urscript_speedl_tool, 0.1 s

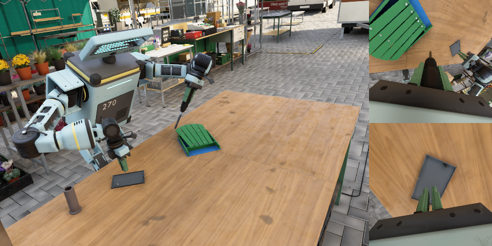R -330 661 1018, 9 99 4, 70 -4 -72, 8. L -29 463 1298, -46 85 -25, -47 -47 -75, 32. Base. Camera 1484, -4 41 91, 100 9 0

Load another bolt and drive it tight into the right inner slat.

speedl(in_tool([-0.183, 0.012, 0.007, 0.10, -0.25, -0.15]), a=5) # right
rq_move(234) # right
speedl(in_tool([0.000, 0.000, 0.000, 0.00, 0.00, 0.00]), a=5) # left
rq_move(255) # left
set_base([0.000, 0.000, 0.00])
